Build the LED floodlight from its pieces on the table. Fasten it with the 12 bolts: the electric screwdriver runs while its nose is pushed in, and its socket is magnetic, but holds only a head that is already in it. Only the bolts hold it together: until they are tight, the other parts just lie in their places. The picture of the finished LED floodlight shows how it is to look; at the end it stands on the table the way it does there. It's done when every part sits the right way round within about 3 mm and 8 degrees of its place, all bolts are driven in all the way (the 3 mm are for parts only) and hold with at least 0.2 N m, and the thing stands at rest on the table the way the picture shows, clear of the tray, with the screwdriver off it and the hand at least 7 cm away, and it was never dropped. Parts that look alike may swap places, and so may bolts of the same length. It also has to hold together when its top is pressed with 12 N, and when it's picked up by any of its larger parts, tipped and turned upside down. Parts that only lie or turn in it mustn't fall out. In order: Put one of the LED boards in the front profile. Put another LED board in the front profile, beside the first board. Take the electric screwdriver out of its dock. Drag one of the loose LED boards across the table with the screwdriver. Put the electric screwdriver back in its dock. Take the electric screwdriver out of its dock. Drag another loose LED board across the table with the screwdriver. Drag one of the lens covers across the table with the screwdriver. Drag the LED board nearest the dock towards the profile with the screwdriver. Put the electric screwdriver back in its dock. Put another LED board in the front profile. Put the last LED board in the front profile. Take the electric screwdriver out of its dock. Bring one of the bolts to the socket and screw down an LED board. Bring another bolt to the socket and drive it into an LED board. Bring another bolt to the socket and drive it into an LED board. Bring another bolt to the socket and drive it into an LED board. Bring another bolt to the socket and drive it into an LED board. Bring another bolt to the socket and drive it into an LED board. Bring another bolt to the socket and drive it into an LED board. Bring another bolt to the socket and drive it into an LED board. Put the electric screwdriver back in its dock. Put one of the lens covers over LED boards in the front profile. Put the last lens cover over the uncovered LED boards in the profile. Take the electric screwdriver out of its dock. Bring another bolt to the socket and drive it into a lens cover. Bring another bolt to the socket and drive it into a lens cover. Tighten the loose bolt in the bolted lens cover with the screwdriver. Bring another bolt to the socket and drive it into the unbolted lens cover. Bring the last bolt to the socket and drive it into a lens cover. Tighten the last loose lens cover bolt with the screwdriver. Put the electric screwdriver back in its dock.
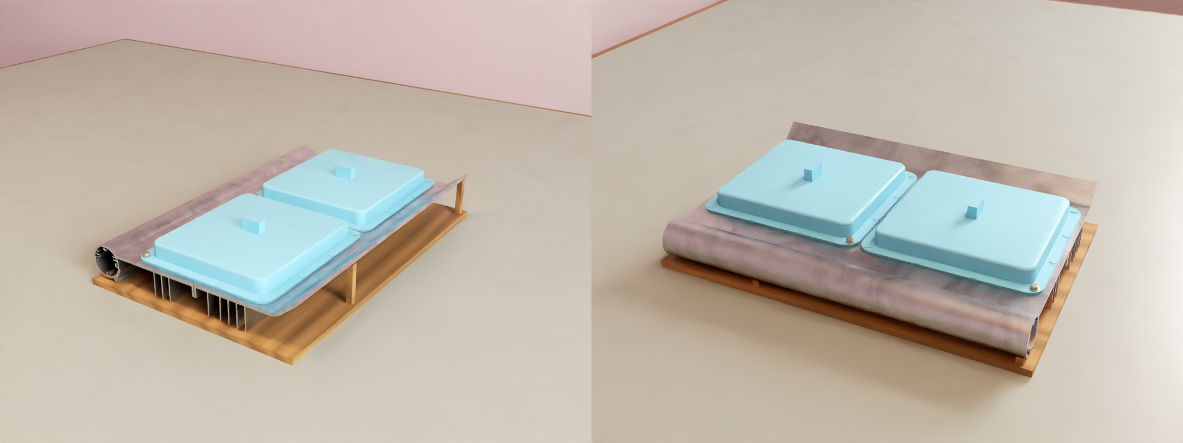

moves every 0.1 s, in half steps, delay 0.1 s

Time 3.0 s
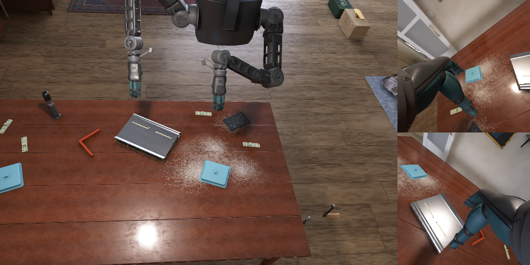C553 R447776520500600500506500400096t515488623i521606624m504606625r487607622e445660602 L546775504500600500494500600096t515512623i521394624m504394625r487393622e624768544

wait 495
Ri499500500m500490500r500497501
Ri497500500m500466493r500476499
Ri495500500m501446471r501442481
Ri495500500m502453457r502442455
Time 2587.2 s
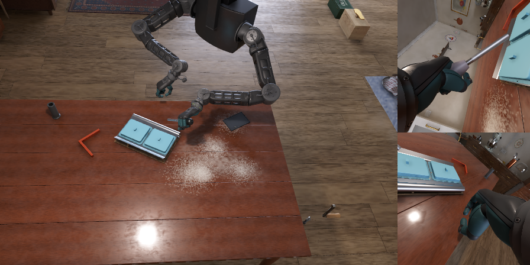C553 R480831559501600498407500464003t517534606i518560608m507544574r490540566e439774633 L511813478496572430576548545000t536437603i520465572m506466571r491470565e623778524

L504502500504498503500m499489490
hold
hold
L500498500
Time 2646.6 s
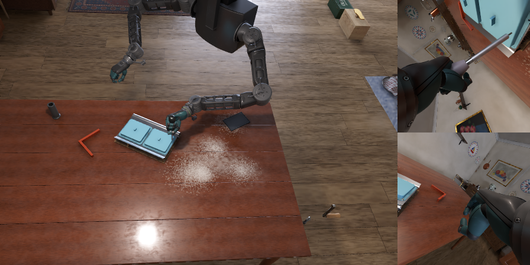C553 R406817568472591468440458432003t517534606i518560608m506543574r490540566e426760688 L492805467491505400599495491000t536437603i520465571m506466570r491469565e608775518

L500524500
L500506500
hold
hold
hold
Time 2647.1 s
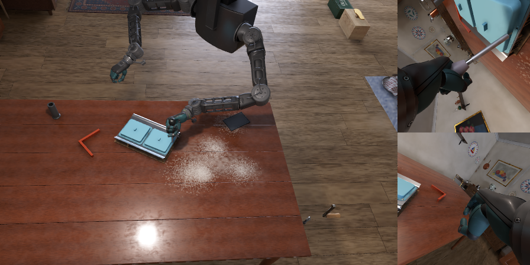C553 R406817568472591468440458432003t517534606i518560608m506543574r490540566e426760688 L492808468491505400599495491000t536437603i520465571m506466570r491469565e607776518

Lm499489490
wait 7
Lm500489489
hold
hold
hold
hold
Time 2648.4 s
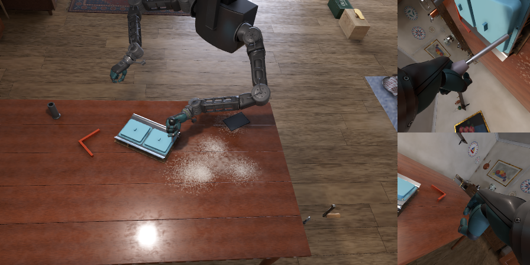C553 R406817568472591468440458432003t517534606i518560608m506543574r490540566e426760688 L492808468491505400599495491000t536437603i520465571m505466570r491469565e607776518

hold
hold
hold
Lm500489490
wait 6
Li501491486
hold
hold
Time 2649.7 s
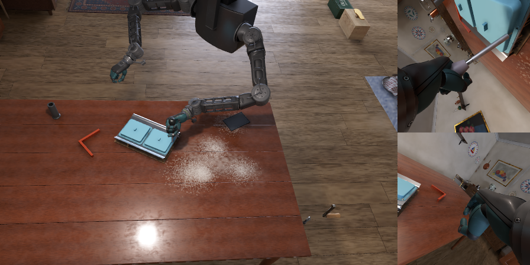C553 R406817568472591468440458432003t517534606i518560608m506543574r490540566e426760688 L492808468491505400599495491000t536437603i519465571m505466570r491469565e607776518

hold
hold
hold
Lr498490488
hold
hold
hold
Lr499490488
hold
hold
Lr500490488
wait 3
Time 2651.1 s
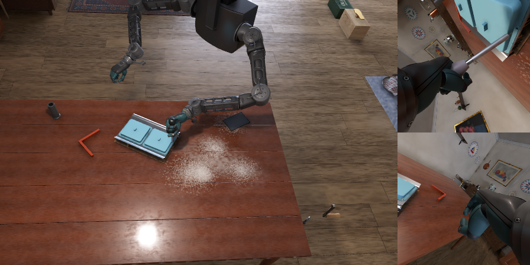C553 R406817568472591468440458432003t517534606i518560608m506543574r490540566e426760688 L492808468491505400599495491000t536437603i519465571m505466570r491469565e607776518

hold
Lm501489490
hold
Li502491486
hold
hold
Lm500489489
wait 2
Lm499489490
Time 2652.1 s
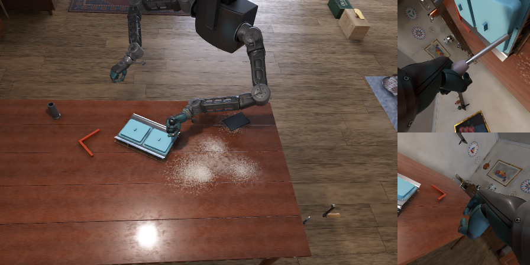C553 R406817568472591468440458432003t517534606i518560608m506543574r490540566e426760688 L492808468491505400599495491000t536437603i520465571m506466570r491469565e607776518

hold
hold
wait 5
Lr499490487
hold
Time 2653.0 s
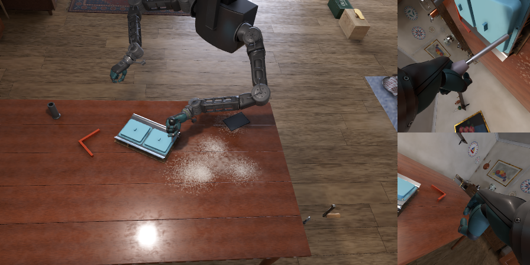C553 R406817568472591468440458432003t517534606i518560608m506543574r490540566e426760688 L492808468491505400599495491000t536437603i520465571m505466570r491469565e607776518

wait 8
Lr499490488
hold
hold
hold
hold
hold
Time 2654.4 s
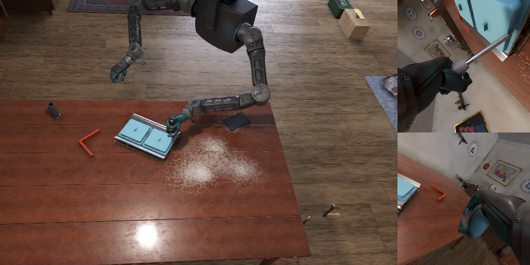C553 R406817568472591468440458432003t517534606i518560608m506543574r490540566e426760688 L492808468491505400599495491000t536437603i520465571m505466570r491469565e607776518

hold
hold
Lm500489489
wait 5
Lm500489490
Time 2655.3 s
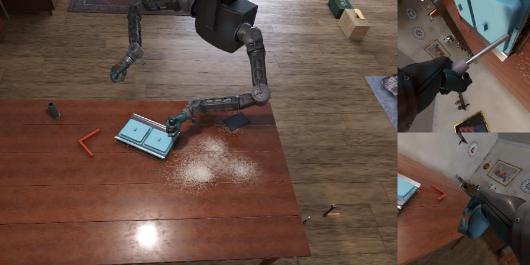C553 R406817568472591468440458432003t517534606i518560608m506543574r490540566e426760688 L492808468491505400599495491000t536437603i520465571m506466570r491469565e607776518

hold
hold
hold
hold
hold
Li501490486
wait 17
